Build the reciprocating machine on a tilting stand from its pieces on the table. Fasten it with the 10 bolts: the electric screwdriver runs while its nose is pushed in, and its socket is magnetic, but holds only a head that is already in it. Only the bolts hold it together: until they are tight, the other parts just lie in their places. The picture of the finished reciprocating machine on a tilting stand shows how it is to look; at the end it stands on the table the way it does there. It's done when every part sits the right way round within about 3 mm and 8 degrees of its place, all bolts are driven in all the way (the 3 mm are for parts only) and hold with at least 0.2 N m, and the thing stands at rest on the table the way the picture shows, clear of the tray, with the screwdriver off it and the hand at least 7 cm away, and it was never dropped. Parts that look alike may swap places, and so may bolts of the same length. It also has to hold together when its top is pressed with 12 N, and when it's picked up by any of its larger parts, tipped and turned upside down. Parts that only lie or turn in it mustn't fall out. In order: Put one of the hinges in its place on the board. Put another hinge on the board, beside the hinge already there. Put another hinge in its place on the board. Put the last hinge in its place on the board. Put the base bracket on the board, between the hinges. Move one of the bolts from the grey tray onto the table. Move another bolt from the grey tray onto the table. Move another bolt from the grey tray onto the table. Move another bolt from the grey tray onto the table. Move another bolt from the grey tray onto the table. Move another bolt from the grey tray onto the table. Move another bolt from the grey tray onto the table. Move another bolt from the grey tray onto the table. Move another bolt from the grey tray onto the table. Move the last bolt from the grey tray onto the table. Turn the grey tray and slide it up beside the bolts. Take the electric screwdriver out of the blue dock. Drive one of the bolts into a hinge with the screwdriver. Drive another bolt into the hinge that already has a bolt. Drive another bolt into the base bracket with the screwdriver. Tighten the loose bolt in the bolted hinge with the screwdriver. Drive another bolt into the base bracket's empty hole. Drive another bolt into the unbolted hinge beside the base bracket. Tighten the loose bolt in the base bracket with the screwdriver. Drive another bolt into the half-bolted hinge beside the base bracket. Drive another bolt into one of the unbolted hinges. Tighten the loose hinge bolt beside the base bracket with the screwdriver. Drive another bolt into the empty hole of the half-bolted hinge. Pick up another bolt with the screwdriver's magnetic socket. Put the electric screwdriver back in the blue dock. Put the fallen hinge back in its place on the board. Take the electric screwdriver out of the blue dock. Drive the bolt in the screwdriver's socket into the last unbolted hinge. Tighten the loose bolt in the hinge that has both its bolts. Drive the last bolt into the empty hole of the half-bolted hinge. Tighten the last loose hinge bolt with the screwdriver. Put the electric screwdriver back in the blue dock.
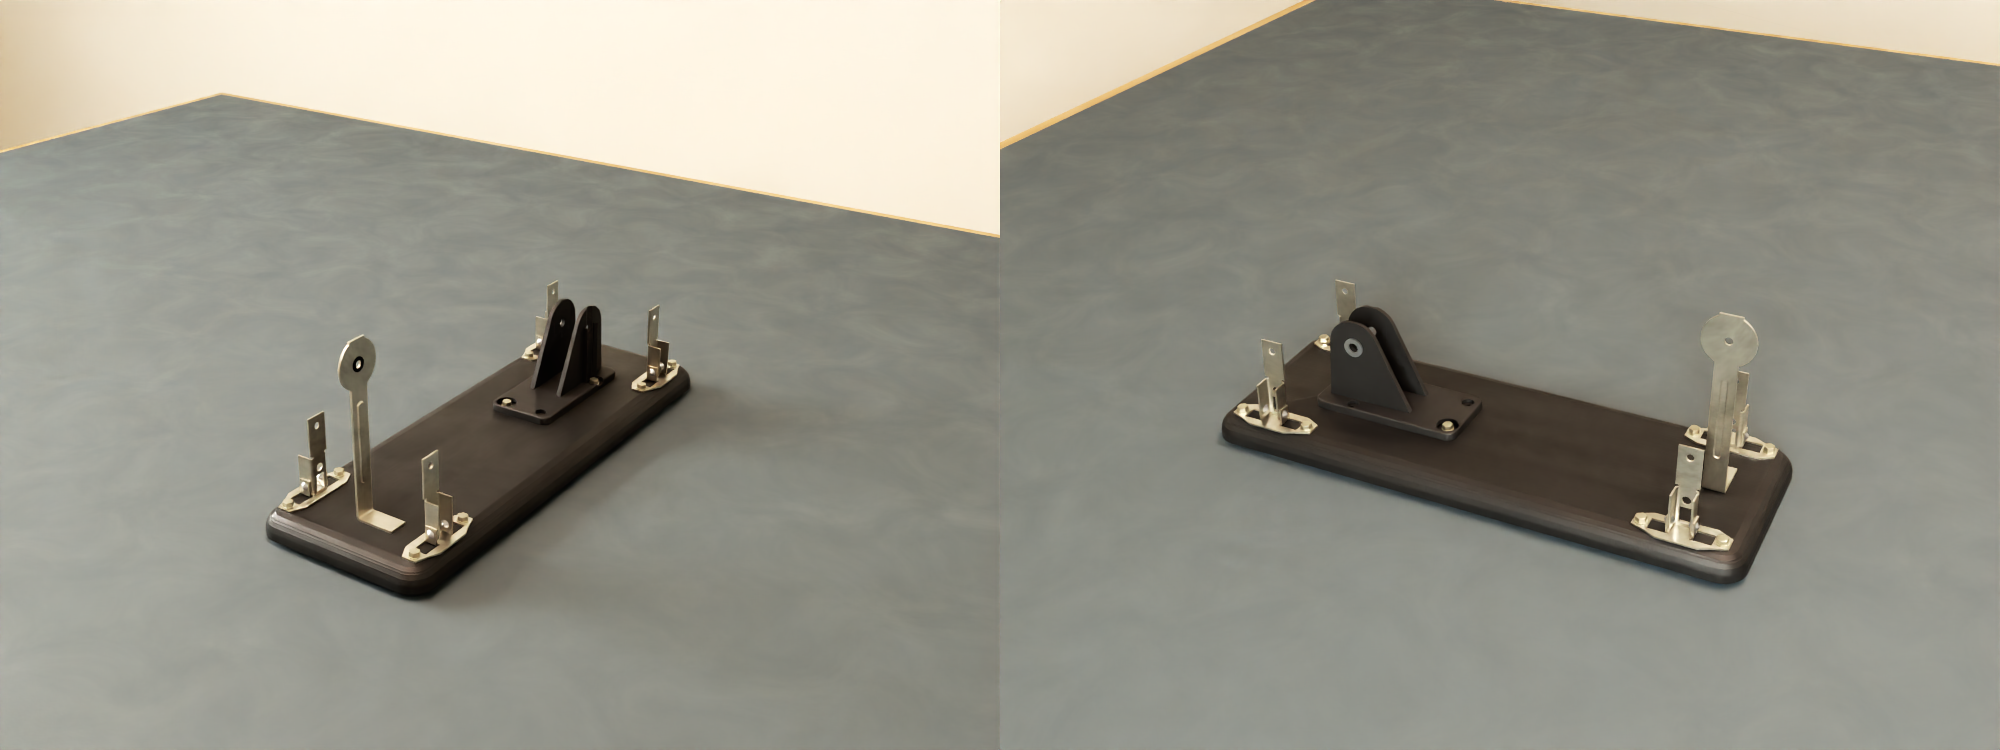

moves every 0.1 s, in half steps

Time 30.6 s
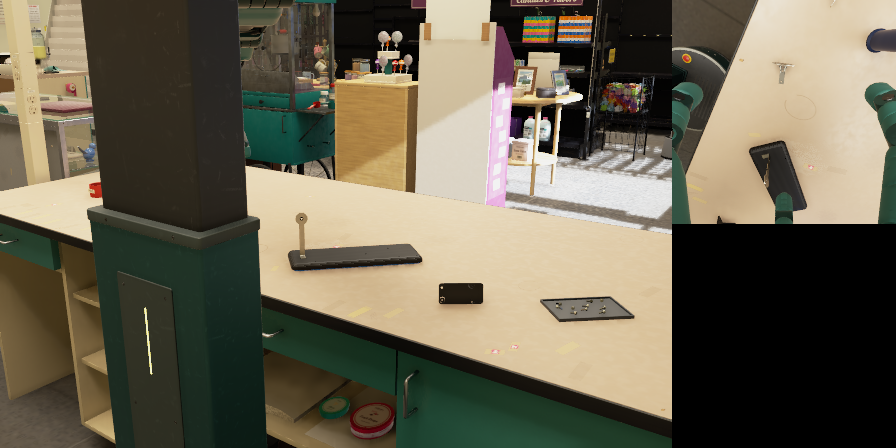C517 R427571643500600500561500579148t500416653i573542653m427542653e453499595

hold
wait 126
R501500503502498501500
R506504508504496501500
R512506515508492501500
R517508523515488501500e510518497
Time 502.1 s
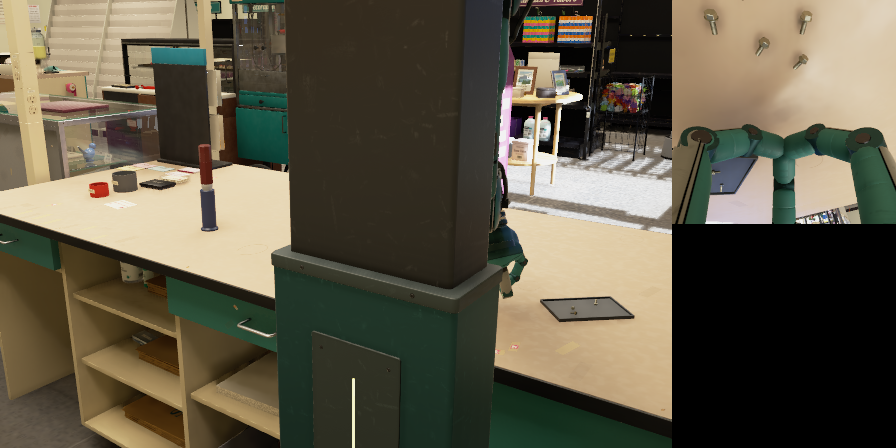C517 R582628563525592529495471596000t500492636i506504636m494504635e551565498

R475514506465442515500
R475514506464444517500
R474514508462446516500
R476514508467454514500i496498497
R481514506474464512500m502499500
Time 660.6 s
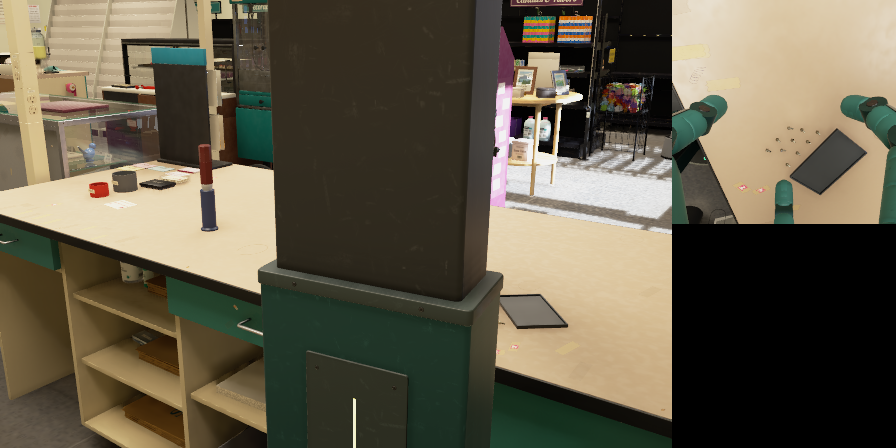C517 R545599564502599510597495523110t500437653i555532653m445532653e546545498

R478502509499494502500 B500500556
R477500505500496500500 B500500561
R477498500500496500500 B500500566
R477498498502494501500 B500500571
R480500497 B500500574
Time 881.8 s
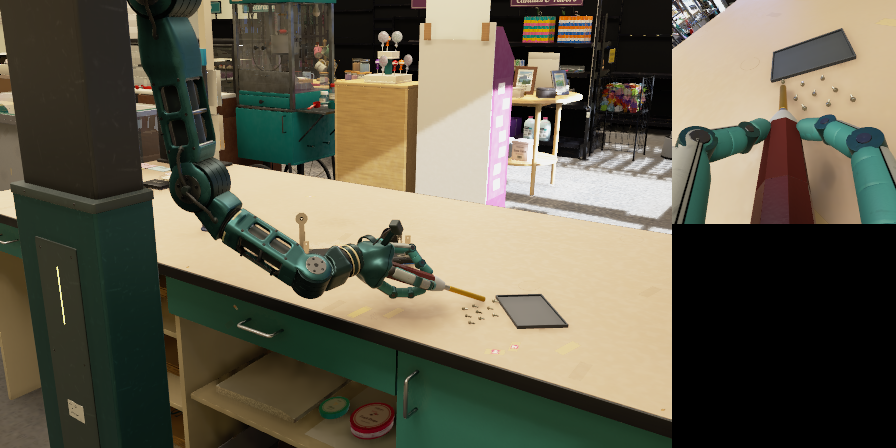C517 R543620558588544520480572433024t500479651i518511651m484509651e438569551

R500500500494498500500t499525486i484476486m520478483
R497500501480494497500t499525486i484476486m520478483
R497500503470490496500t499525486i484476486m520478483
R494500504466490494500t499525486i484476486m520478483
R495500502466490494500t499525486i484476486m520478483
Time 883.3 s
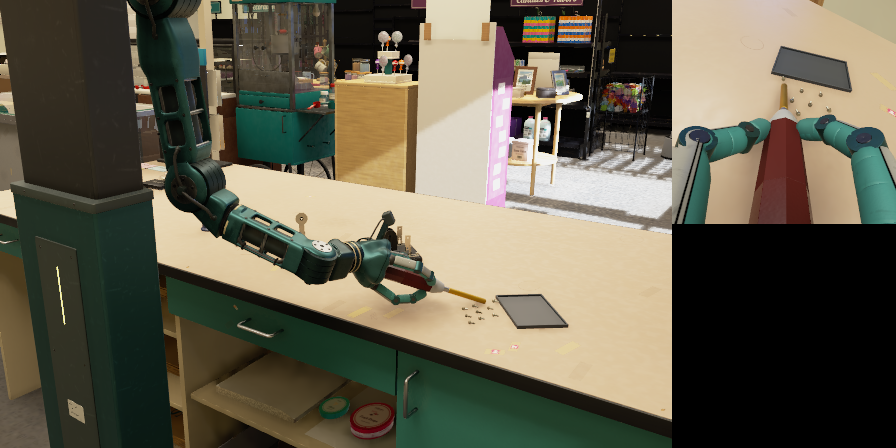C517 R543622559589544511497531405024t500479651i518511651m484509651e435570553

Rt499525486i484476487m520478483
Rt499525486i484476487m520478483
Rt499525486i484476487m520478483
Rt499525486i484476487m520478483
Rt499525486i484476487m520478483
Rt499525486i484476487m520478483
Rt499525486i484476487m520478483
Rt499525486i484476487m520478483
Rt499525486i484476487m520478483
Rt499525486i484476487m520478483
Rt499525486i484476487m520478483
Rt499525486i484476487m520478483
Rt499525486i484476487m520478483
Rt499525486i484476487m520478483
Rt499525486i484476487m520478483
Rt499525486i484476487m520478483
Rt499525486i484476487m520478483
Rt499525486i484476487m520478483
Rt499525486i484476487m520478483
Rt499526486i484476487m520478483
Rt499526486i484476487m520478483
Rt499525486i484476487m520478483
Rt499525486i484476487m520478483
Rt499525486i484476487m520478483
Rt499526486i484476487m520478483
Rt499526486i484477487m520478483
Rt499526486i484477487m520478483
Rt499525486i484476487m520478483
Rt499525486i484476487m520478483
Rt499526486i484477487m520478483
Rt499526486i484477487m520478483
Rt499526486i484477487m520478483
Rt499526486i484477487m520478483
Rt499526486i484477487m520478483
R500498500t499526486i484477487m520478483
R505498504t499526486i484477487m520478483
R513496507t499526486i484477487m520478483
R515496505t499526486i484477487m520478483
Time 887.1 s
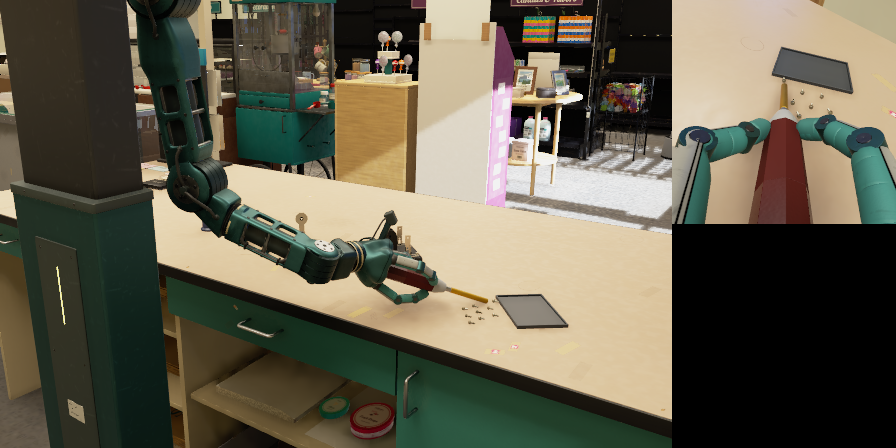C517 R544622560589544511497531405024t500479651i518511651m484509651e437570552

R514498503t499526486i484477487m520478483
R510498501t499526486i484477487m520478483
R506498500t499526486i484477487m520478483
R504498499t499526486i484477487m520478483
R504498499t499526486i484477487m520478483
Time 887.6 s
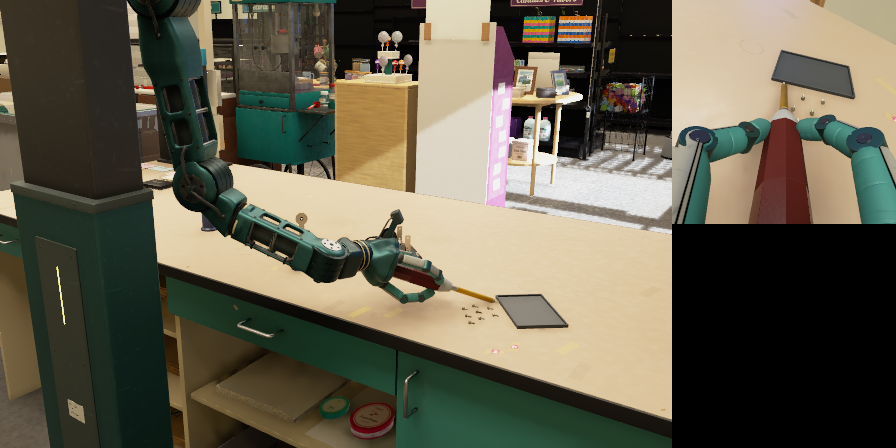C517 R547622560589544511497531405024t500479651i518511651m484509651e439569552

R506498500t499526486i484477487m520478483
Rt499526486i484477487m520478483
Rt499526486i484477487m520478483
Rt499526486i484477487m520478483
Rt499526486i484477487m520478483
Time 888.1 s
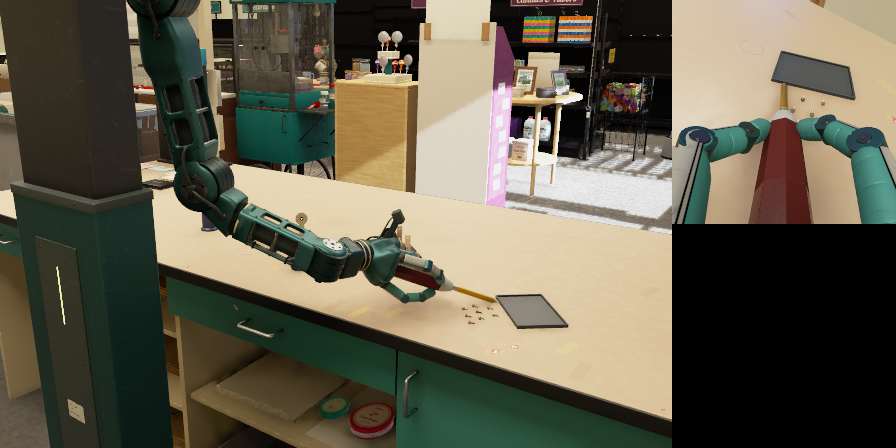C517 R547622560589544511497531405024t500479651i518511651m484509651e440569552

R500498500t499526486i484477487m520478483
R494494498t499526486i484477487m520478483
R488492498t499526486i484477487m520478483
R484494498t499526486i484477487m520478483
R482496498t499526486i484477487m520478483
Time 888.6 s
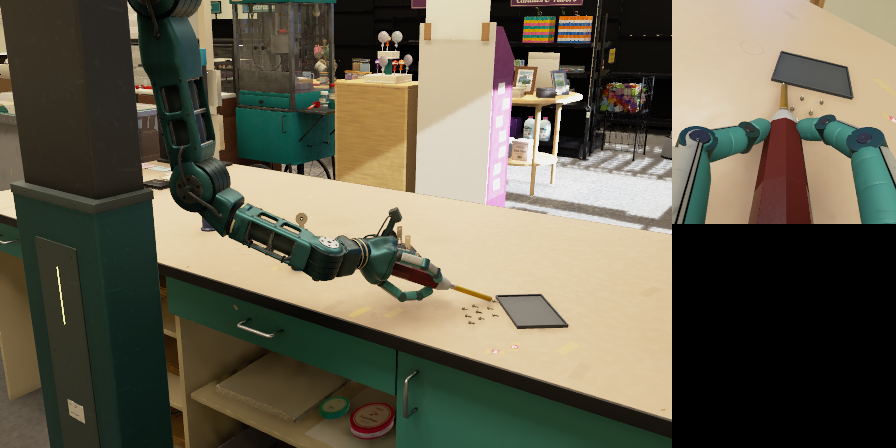C517 R545621560589544511497531405024t500479651i518511651m484509651e437570552

R485498499t499526486i484477487m520478483
R490498499t499526486i484477487m520478483
Rt499526486i484477487m520478483
Rt499526486i484477487m520478483
Rt499526486i484477487m520478483
Rt499526486i484477487m520478483
Rt499526486i484477487m520478483
Rt499526486i484477487m520478483
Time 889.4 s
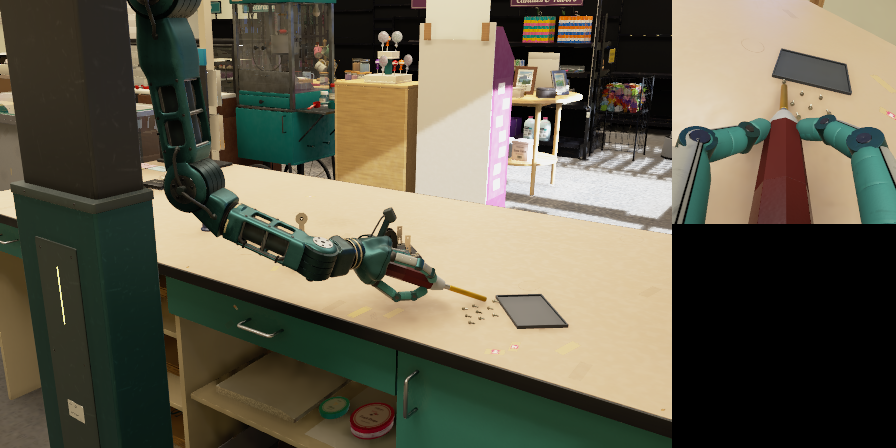C517 R543621560589544511497531405024t500479651i518511651m484509651e435570553

Rt499526486i484477487m520478483
Rt499526486i484477487m520478483
Rt499526486i485477487m520478483
Rt499526486i485477487m520478483
Rt499526486i485477487m520478483
Rt499526486i485477487m520478483
Rt499526486i485477487m520478483
Rt499526486i485477487m520478483
Rt499526486i485477487m520478483
Rt499526486i485477487m520478483
Rt499526486i485477488m520478483
Rt499526486i485477488m520478483
Rt499526486i485477488m520478483
Rt499526486i485477487m520478483
Rt499526486i485477487m520478483
Rt499526486i485477488m520478483
Rt499526486i485477488m520478483
Rt499526486i485477488m520478483
Rt499526486i485477488m520478483
Rt499526486i485477488m520478483
Rt499526486i485477488m520478483
Rt499526486i485477488m520478483
Rt499526486i485477488m520478483
Rt499526486i485477488m520478483
Rt499526486i485477488m520478483
Rt499526486i485477488m520478483
Rt499526486i485477488m520478483
Rt499526486i485477488m520478483
Rt499526486i485477488m520478483
R498498499504502499500t499526486i485477488m520478483
R496500501516506502500t499526486i485477488m520478483
R495500502526510505500t499526486i485477488m520478483
R495500502528512504500t499526486i485477488m520478483
R496500501528514504500t499526486i485477488m520478483
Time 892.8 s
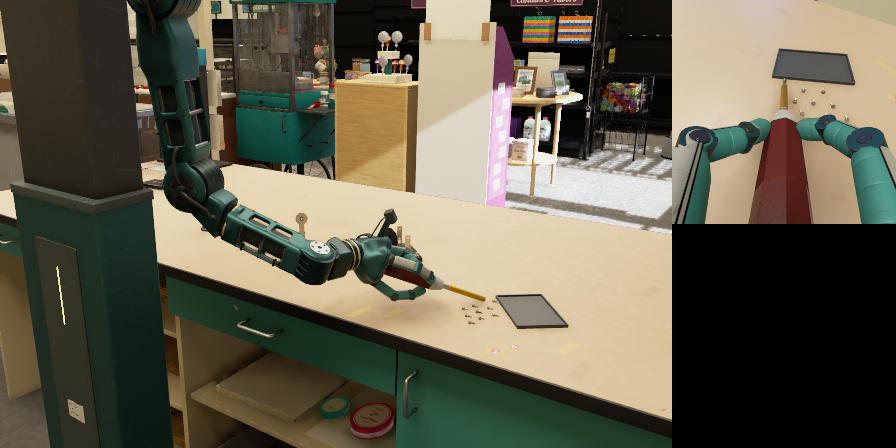C517 R542621560589544513490545411024t500479651i518511651m484509651e434570553

R496502501530514504500t499526486i485477488m520478483
R497502503524510504500t499526486i485477488m520478483
R499502502512504502500t499526486i485477488m520478483
R502502501t499526486i485477488m520478483
R504500499t499526486i485477488m520478483
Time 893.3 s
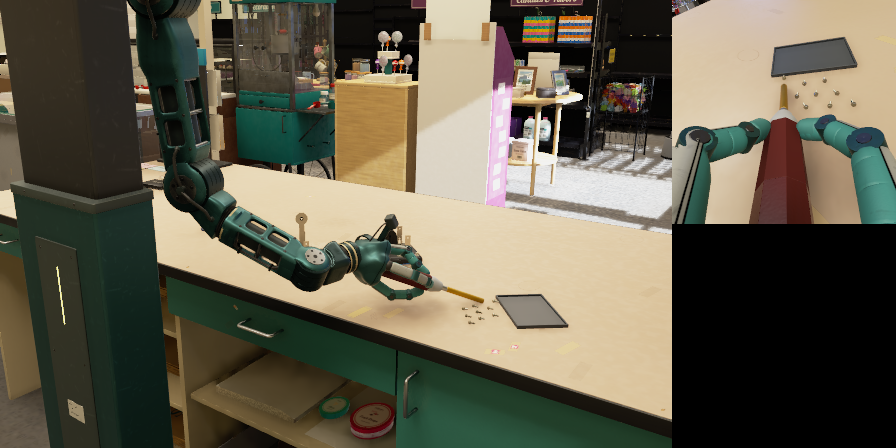C517 R542622560588545514482559421024t500479651i518511651m484509651e435570553

R506500500t499526486i485477488m520478483
R506500500t499526486i485477488m520478483
R504500501t499526486i485477488m520478483
Rt499526486i485477488m520478483
R500498500t499526486i485477488m520478483
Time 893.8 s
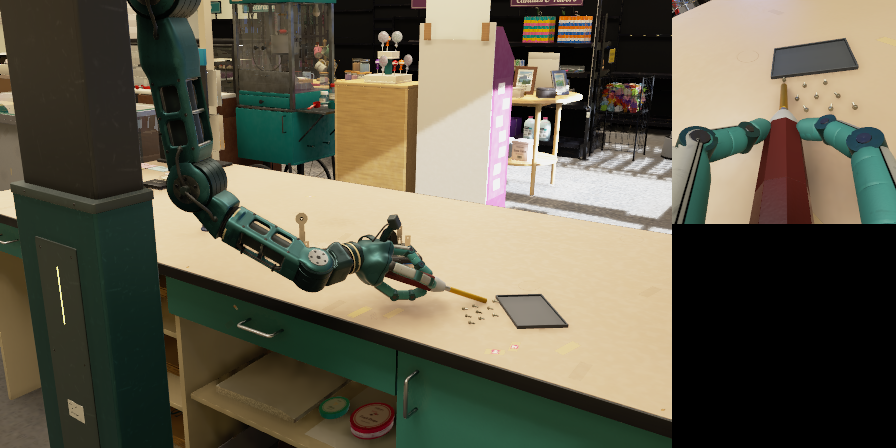C517 R543622560589544514483559421024t500479651i518511651m484509651e436570553

Rt499526486i485477488m520478483
Rt499526486i485477488m520478483
Rt499526486i485477488m520478483
Rt499526486i485477488m520478483
Rt499526486i485477488m520478483
Rt499526486i485477488m520478483
Rt499526486i485477488m520478483
Rt499526486i485477488m520478483
Rt499526486i485477488m520478483
Rt499526486i485477488m520478483
Rt499526486i485477488m520478483
Rt499526486i485477488m520478483
Rt499526486i485477488m520478483
Rt499526486i485477488m520478483
Rt499526486i485477488m520478483
Rt499526486i485477488m520478483
Rt499526486i485477488m520478483
Rt499526486i485477488m520478483
Rt499526486i485477488m520478483
Rt499526486i485477488m520478483
Rt499526486i485477488m520478483
Rt499526486i485477488m520478483
Rt499526486i485477488m520478483
Rt499526486i485477488m520478483
Rt499526486i485477488m520478483
Rt499526486i485477488m520478483
Rt499526486i485477488m520478483
Rt499526486i485477488m520478483
Rt499526486i485477488m520478483
Rt499526486i485477488m520478483
Rt499526486i485477488m520478483
Rt499526486i485477488m520478483
Rt499526486i485477488m520478483
R500500500t499526486i485477488m520478483
R503500499t499526486i485477488m520478483
R507502498t499526486i485477488m520478483
R511500500t499526486i485477488m520478483
R512500502t499526486i485477488m520478483
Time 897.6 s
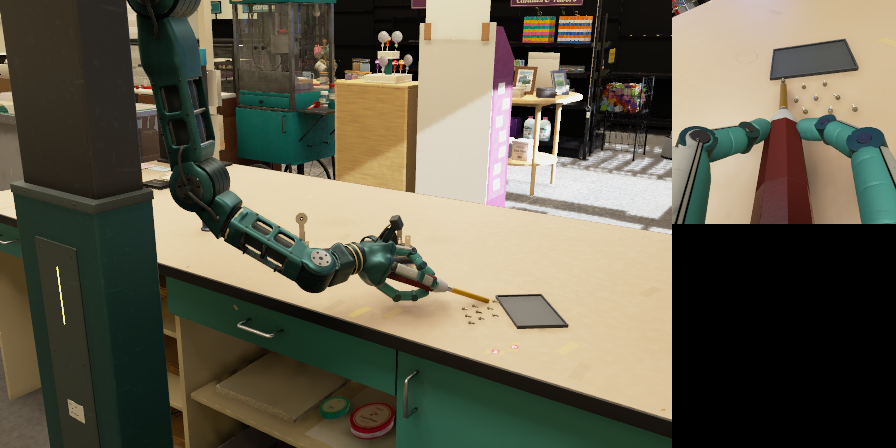C517 R545622560589544514483559421024t500479651i518511651m484509651e438569552

R509500503t499526486i485477488m520478483
R508498503t499526486i485477488m520478483
R506498502t499526486i485477488m520478483
R506498500t499526486i485477488m520478483
R506498500t499526486i485477488m520478483
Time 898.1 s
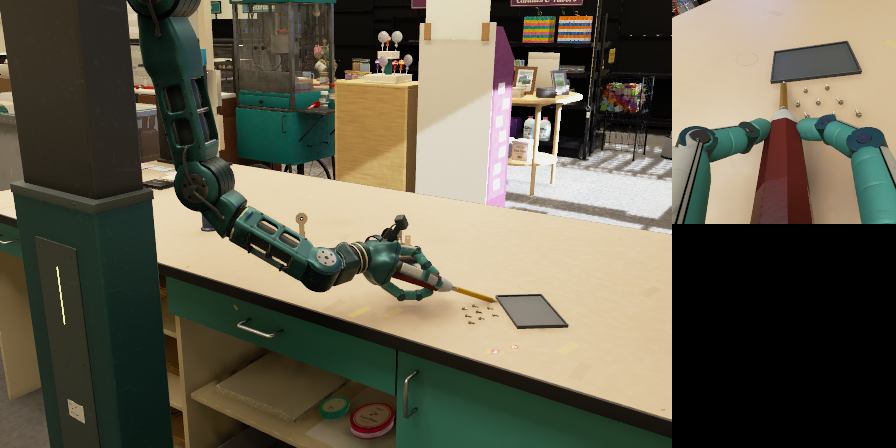C517 R547622561588545514483559421024t500479651i518511651m484509651e440569552

R506498500t499526486i485477488m520478483
Rt499526486i485477488m520478483
R503500499t499526486i485477488m520478483
R498500499t499526486i485477488m520478483
R496500501504502501500t499526486i485477488m520478483
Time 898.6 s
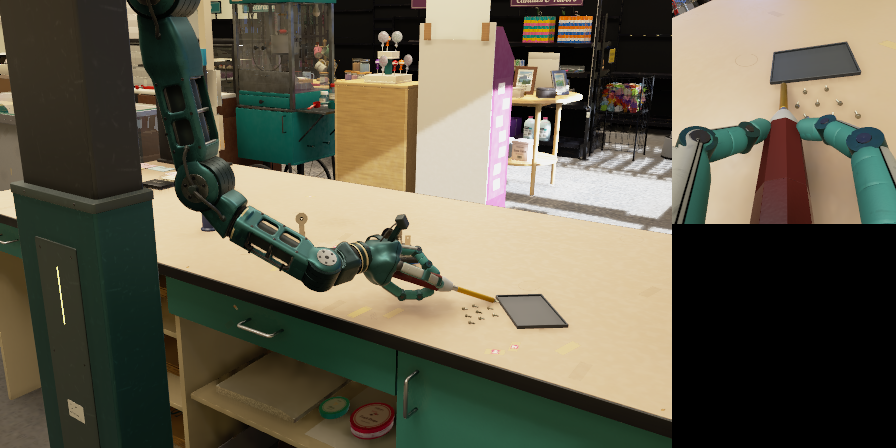C517 R547622560589545513483559421024t500479651i518511651m484509651e440569552

R496500501516506503500t499526486i485477488m520478483
R496500501527510503500t499526486i485477488m520478483
R496498501531512502500t499526486i485477488m520478483
R498498499527512503500t499526486i485477488m520478483
R503500499t499526486i485477488m520478483
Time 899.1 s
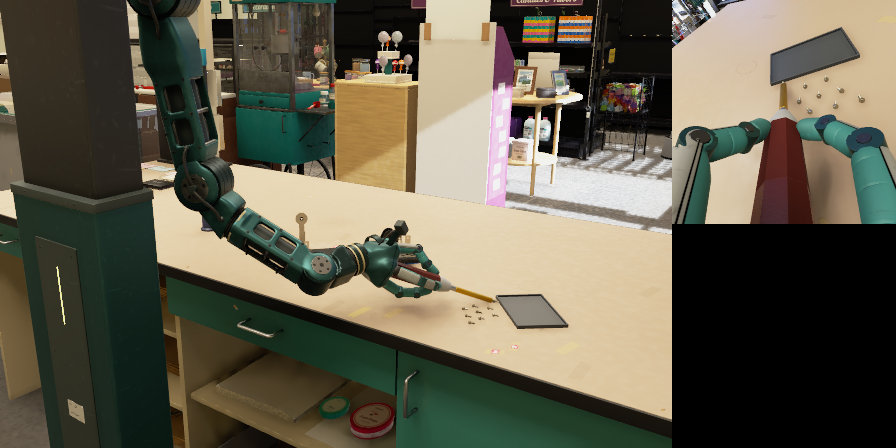C517 R546622560589544515475573437024t500479651i518511651m484509651e440569552

R506500500t499526486i485477488m520478483
R508498501t499526486i485477488m520478483
R506498502t499526486i485477488m520478483
Rt499526486i485477488m520478483
Rt499526486i485477488m520478483
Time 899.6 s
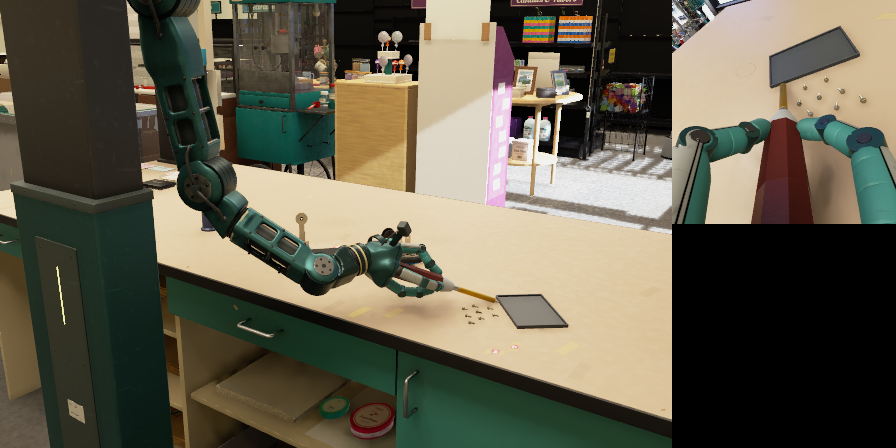C517 R547622561589544515474574438024t500479651i519511651m484509651e441569552

R500498500t499526486i485477488m520478483
R496496499497498501500t499526486i485477488m520478483
R488496498492496499500t499526486i485477488m520478483
R482494498484494498500t499526486i485477488m520478483
R482494498478492496500t499526485i485476487m520478483
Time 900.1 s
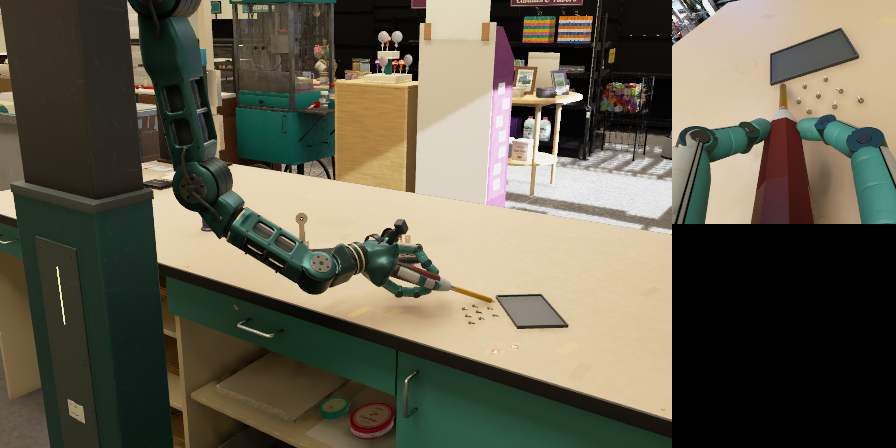C517 R546621560588544515476570433024t500479651i519511651m484509651e438569553

R484494497478490496500t499526485i485477487m520478483
R488498498480490497500t499526485i485477487m520478483
R494500498484494498500t499526485i485477487m520478483
R496500499t499526486i485477487m520478483
Rt499526486i485477487m520478483
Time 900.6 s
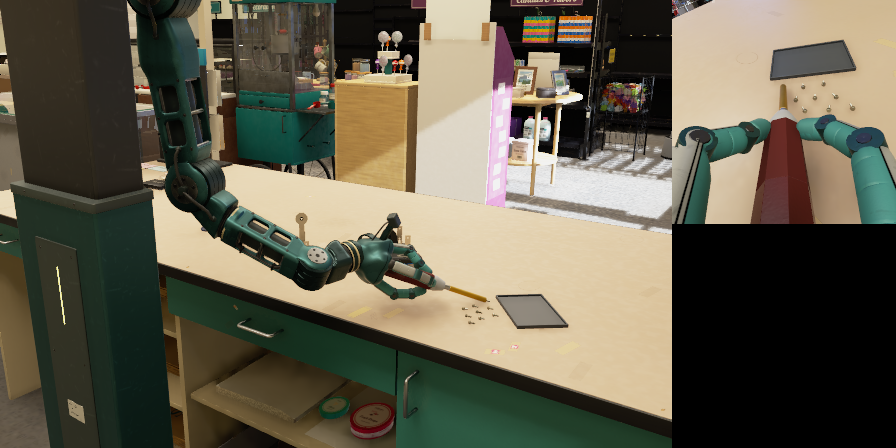C517 R543621560589544513482559421024t500479651i519511651m484509651e435570553

Rt499526485i485477487m520478483
Rt499526485i485477487m520478483
Rt499526485i485477487m520478483
Rt499526486i485477487m520478483
R500498500t499526486i485477487m520478483
Rt499526485i485477487m520478483
Rt499526485i485477487m520478483
Rt499526485i485477487m520478483
Rt499526486i485477487m520478483
Rt499526486i485477487m520478483
Rt499526486i485477487m520478483
Rt499526485i485476487m520478483
Rt499526485i485476487m520478483
Rt499526485i485477487m520478483
Rt499526486i485477487m520478483
Rt499526486i485476487m520478483
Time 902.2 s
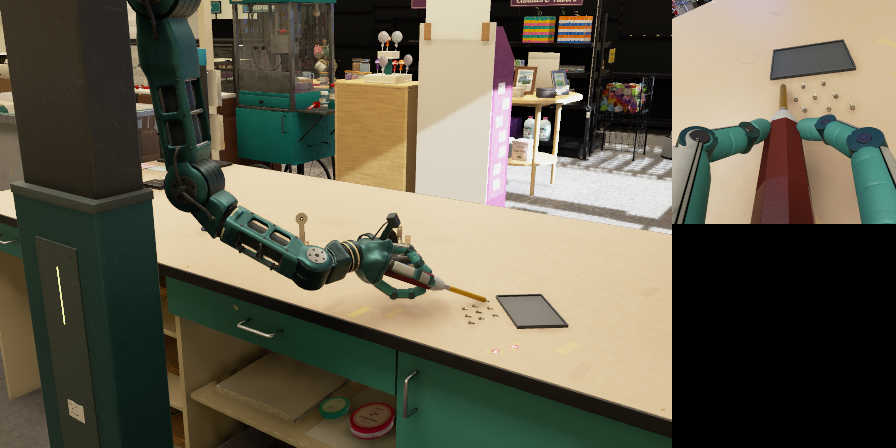C517 R543621560589544513482559421024t500479651i519511651m484509651e435570553

Rt499526486i485476487m520478483
Rt499526485i485476487m520478483
Rt499526485i485476487m520478483
Rt499526486i485476487m520478483
Rt499526486i485476487m520478483
Rt499526486i485476487m520478483
Rt499526485i485476487m520478483
Rt499526485i485476487m520478483
Rt499526486i485476487m520478483
Rt499526486i485476487m520478483
Rt499526486i485476487m520478483
Rt499526485i485476487m520478483
Rt499526485i485476487m520478483
Rt499526486i485476487m520478483
Rt499526486i485476487m520478483
Rt499526486i485476487m520478483
Rt499526486i485476487m520478483
Rt499526485i484476487m520478483
Rt499526485i484476487m520478483
Rt499526486i485476487m520478483
Rt499526486i485476487m520478483
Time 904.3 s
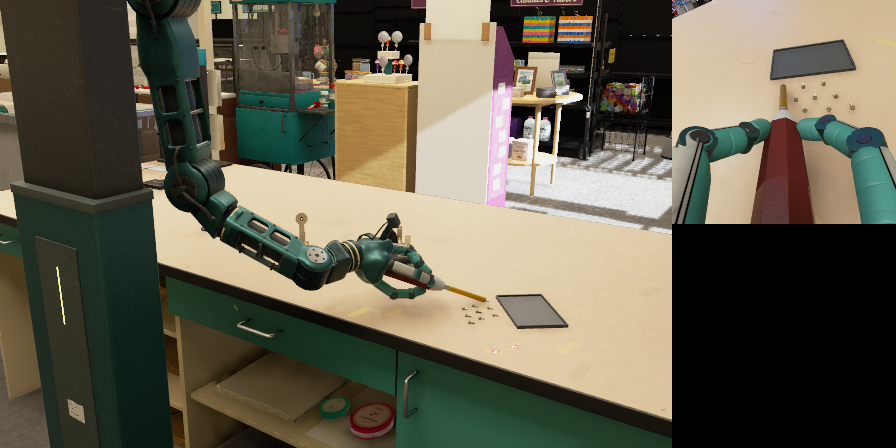C517 R543621560589544513482559421024t500479651i519511651m484509651e435570553

R499490502500496500500t499526486i484476487m520478483
R497472508499492502500t499526486i484476487m520478483
R498456518501486504500t499526486i484476487m520478483
R498444531502476507500t499526486i485476487m520478483
R497440537501468509500t499526486i485476487m520478483
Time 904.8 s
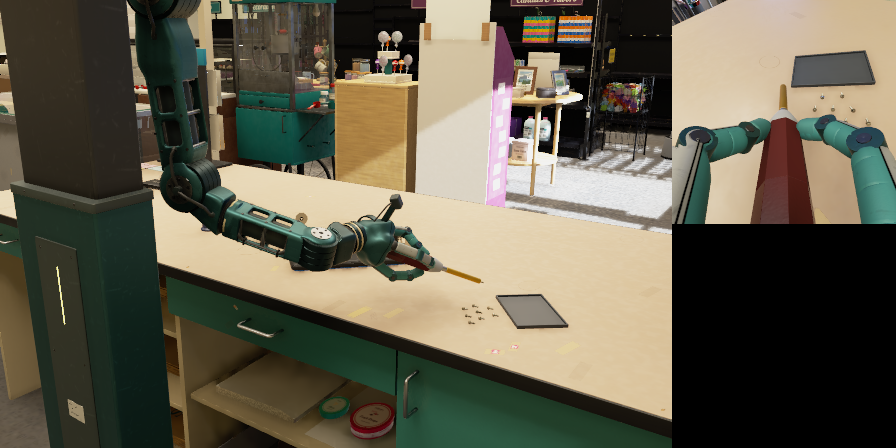C517 R542611565584548526491559420024t500479651i518511651m484509651e433570553

R497438539500464511500t499526486i484476487m520478483
R499440540500464513500t499526485i484476487m520478483
R498442542497466514500t499526486i484476487m520478483
R497446545495466515500t499526486i484476487m520478483
R497446545493468514500t499526486i484476487m520478483
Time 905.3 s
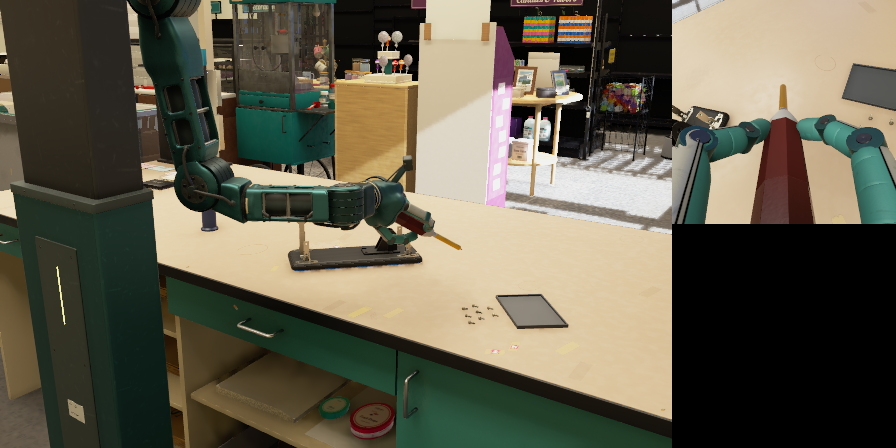C517 R541597577565559548510556418024t500479651i518511651m484509651e440569552

R499448546492470516500t499526486i484476487m520478483
R498450548490470518500t499526486i484476487m520478483
R500454549487472519500t499526486i484476487m520478483
R500458549484474520500t499526485i484476487m520478483
R497460550482476521500t499526485i484476487m520478483
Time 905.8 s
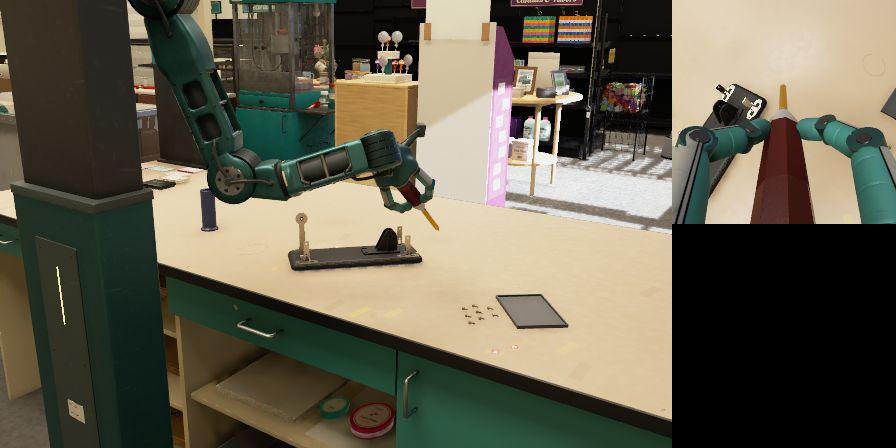C517 R540585591540574554522549416024t500479651i518511651m484509651e454566552

R497462552482476521500t499526486i484476487m520478483
R497466552480478521500t499526486i484476487m520478483
R497470552476480519500t499526486i484476487m520478483
R496478554474484520500t499526486i484476487m520478483
R497486556472488520500t499526485i484476487m520478483
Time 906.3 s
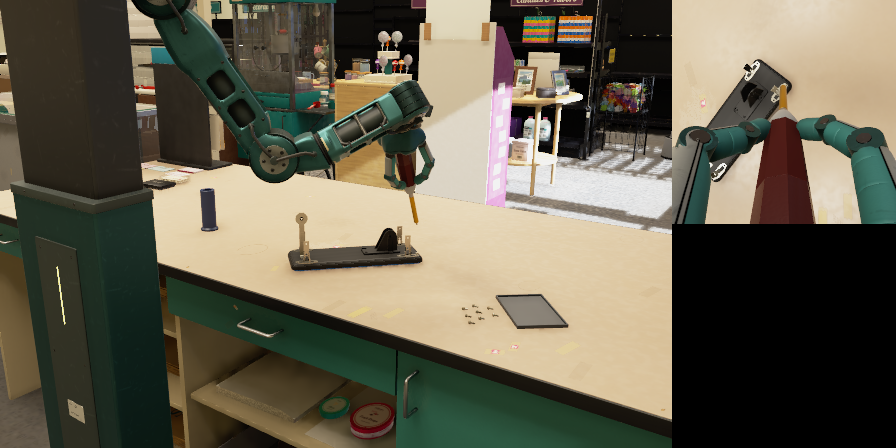C517 R538579605515590540530535411024t500479651i518511651m484509651e471558558

R496494558471494517500t499526486i484476487m520478484
R496502560469498515500t499526486i484476487m520478484
R494504559467500514500t499526486i484476487m520478484
R494498559466504511500t499526486i484476487m520478484
R494502557467506510500t499526486i484476487m520478484
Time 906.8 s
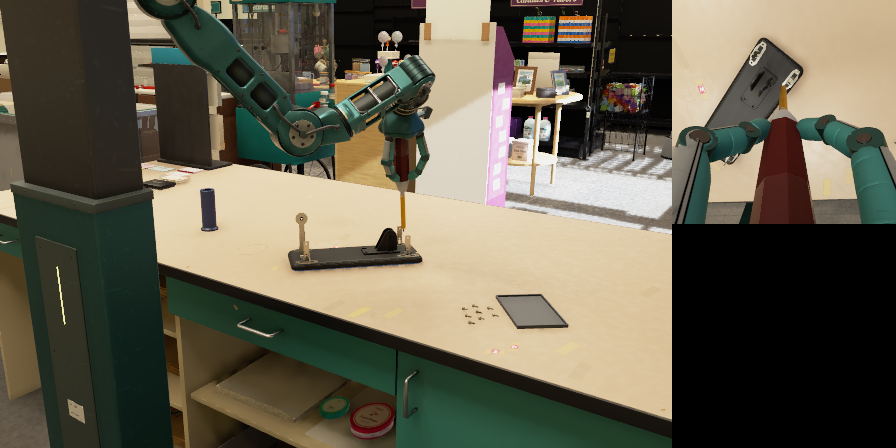C517 R536580620502599511527510404024t500479651i518511651m484509651e481549573

R497520552472506507500t499526486i484476487m520478484
R497536537479504505500t499526486i484476487m520478484
R498544518t499526486i484476487m520478484
R499538504t499526486i484476487m519478484
R499520497t499526486i484476487m519478484
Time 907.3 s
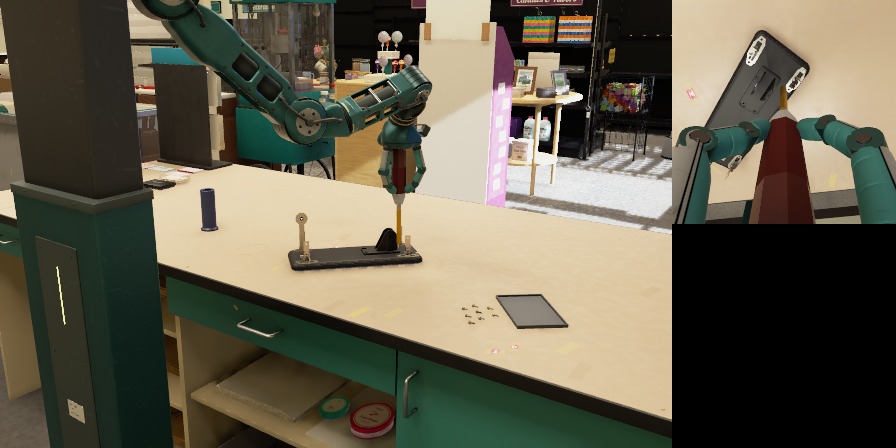C517 R536590626499600498524498403024t500479651i518511651m484509651e482544582

R499502497t499526486i484476487m519478484
Rt499526486i484476487m519478484
Rt499526486i484476487m519478484
Rt499526486i484476487m519478484
Rt499526486i484476487m519478484
Rt499526486i484476487m519478484
Rt499526486i484476487m519478484
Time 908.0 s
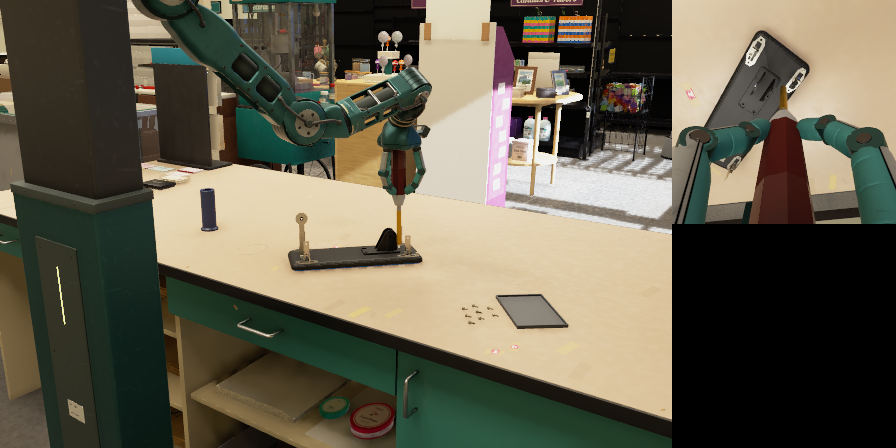C517 R536590626499600499524499403024t500479651i518511651m484509651e482545581

Rt499526486i484476487m519478484
Rt499526486i484476487m519478484
Rt499526486i484476487m519478484
Rt499526486i484476487m519478484
Rt499526486i484476487m519478484
Rt499526486i484476487m519478484
Rt499526486i484476487m519478484
Rt499526486i484476487m519478484
Rt499526486i484476487m519478484
Rt499526486i484476487m519478484
Rt499526486i484476487m519478484
Rt499526486i484476487m519478484
Rt499526486i484476487m519478484
Rt499526486i484476487m519478484
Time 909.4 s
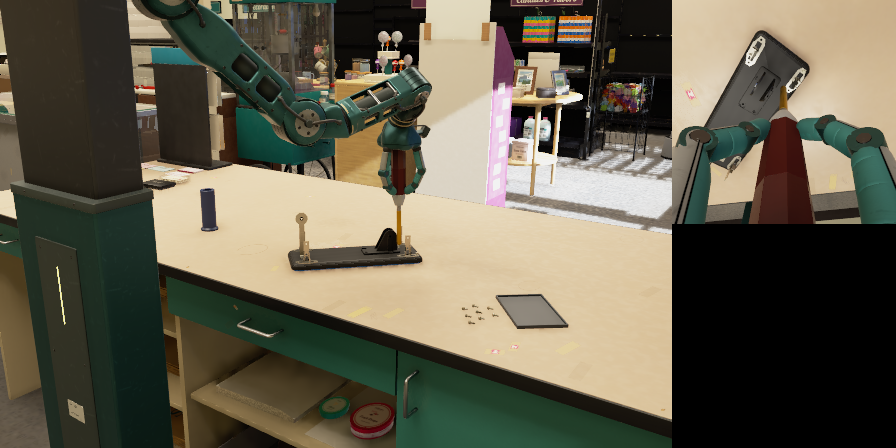C517 R536590626499600499524499403024t500479651i518511651m484509651e482545581

Rt499526486i484476487m519478484
Rt499526486i484476487m519478484
Rt499526486i484476487m519478484
Rt499526485i484476486m519478484
Rt499526485i484476486m519478484
Rt499526485i484476486m519478484
Rt499526486i484476487m519478484
Rt499526486i484476487m519478484
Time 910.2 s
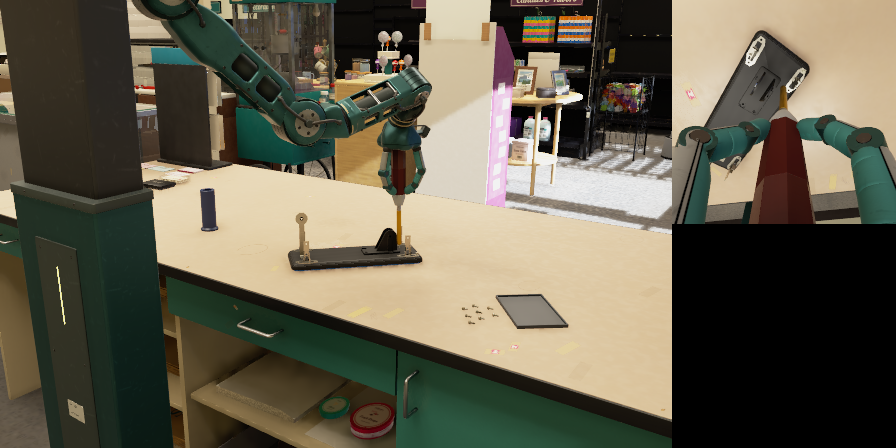C517 R536590626499600499524499403024t500479651i518511651m484509651e482545581

Rt499526485i484476486m519478484
Rt499526485i484476486m519478484
Rt499526485i484476486m519478484
Rt499526485i484476486m519478484
Rt499526485i484476486m519478484
Rt499526485i484476486m519478484
Rt499526485i484476486m519478484
Rt499526485i484476486m519478484
Rt499526485i484476486m519478484
Rt499526485i484476486m519478484
Rt499526485i484476486m519478484
Rt499526485i484476486m519478484
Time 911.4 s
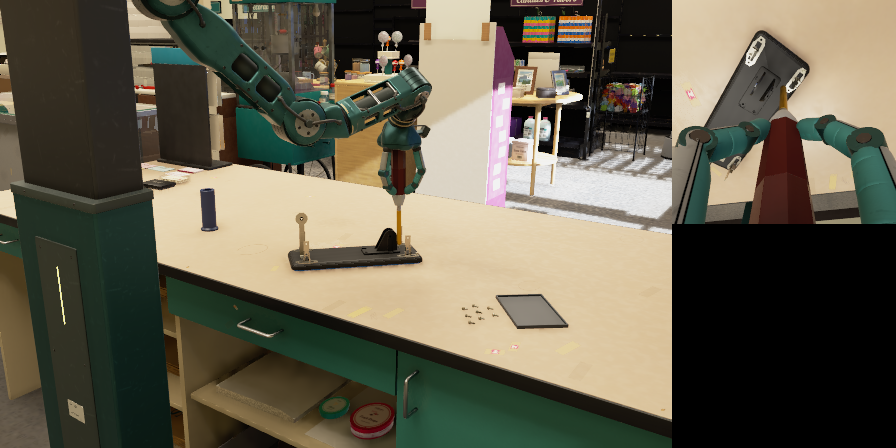C517 R536590626499600499524499403024t500479651i518511651m484509651e482545581

Rt499526485i484476486m519478484
Rt499526485i484476486m519478484
Rt499526485i484476486m519478484
Rt499526485i484476486m519478484
Rt499526485i484476486m519478484
Rt499526485i484476486m519478484
Rt499526485i484476486m519478484
Rt499526485i484476486m519478484
Rt499526485i484476486m519478484
Rt499526485i484476486m519478484
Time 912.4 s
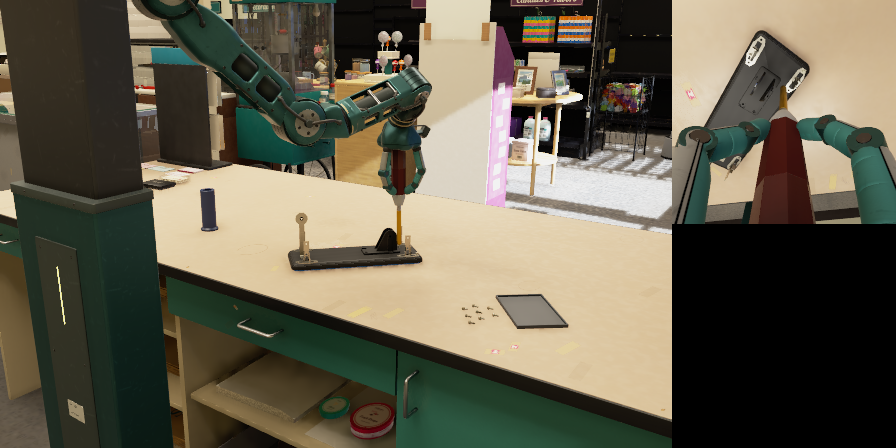C517 R536590626499600499524499403024t500479651i518511651m484509651e482545581

Rt499526485i484476486m519478484
Rt499526485i484476486m519478484
Rt499526485i484476486m519478484
Rt499526485i484476486m519478484
Rt499526485i484476486m519478484
Rt499526485i484476486m519478484
Rt499526485i484476486m519478484
Rt499526485i484476486m519478484
Rt499526485i484476486m519478484
Rt499526485i484476486m519478484
Rt499526485i484476486m519478484
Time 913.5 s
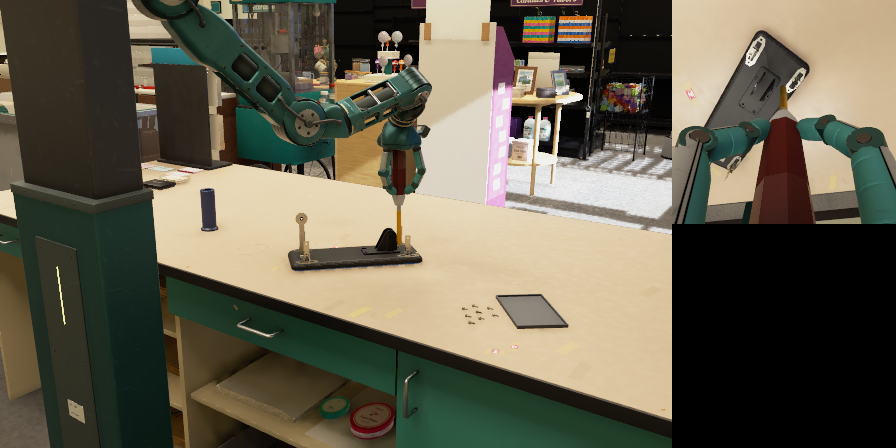C517 R536590626499600499524499403024t500479651i518511651m484509651e482545581

R501498498499500502500t499526485i484476486m519478484
R504502489496500505500t499526485i484476486m519478484
R507508481495500507500t499526485i484476486m519478484
R505512485t499526485i484476486m519478484
R502510494t499526485i484476486m519478484
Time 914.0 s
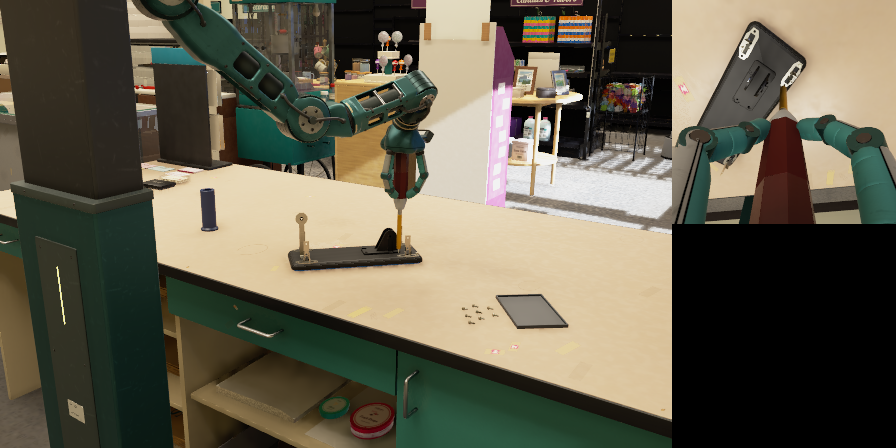C517 R537591623495600496524497403024t500479651i518511651m484509651e484543581

R501506498t499526485i484476486m519478484
Rt499526485i484476486m519478484
Rt499526485i483476486m519478484
Rt499526485i483476486m519478484
Rt499526485i483476486m519478484
Rt499526485i483476486m519478484
Rt499526485i483476486m519478484
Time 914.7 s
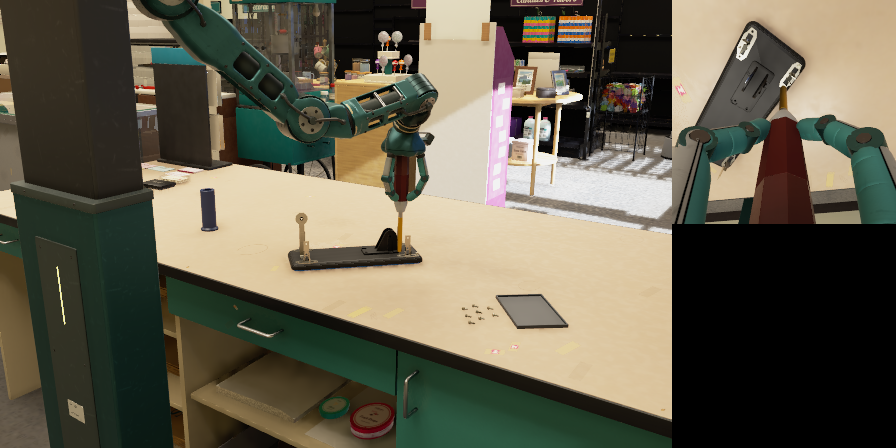C517 R537593623496600496524498403024t500479651i518511651m484509651e484543581

Rt499526485i483476486m519478484
Rt499526485i483476486m519478484
Rt499526485i483476486m519479484
Rt499526485i483476486m519479484
Rt499526485i483476486m519479484
Rt499526485i483476486m518479485
Rt499526485i483476486m518479485
Rt499526485i483476486m518479485
Rt499526485i483476486m518479485
Rt499526485i483476486m518479485
Rt499526485i483476486m518479485
Rt499526485i483476486m518479485
Rt499526485i483476486m518479485
Rt499526485i483476486m518479485
Rt499526485i483476486m518479485
Rt499526485i483476486m518479485
R498498499t499526485i483476486m518479485
R498500499t499526485i483476486m518479485
